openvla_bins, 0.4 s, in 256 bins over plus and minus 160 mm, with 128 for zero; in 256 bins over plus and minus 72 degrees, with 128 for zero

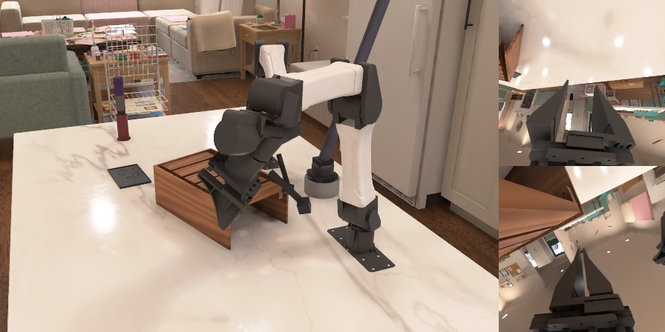R -39 27 1237, -83 44 -35, 45 13 -89, 6. L -37 98 1003, -56 67 49, -33 37 -87, 45. Camera 1443, 0 -92 -40

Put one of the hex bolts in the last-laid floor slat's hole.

129 144 134 127 128 128 5 128 128 128 128 128 128 154
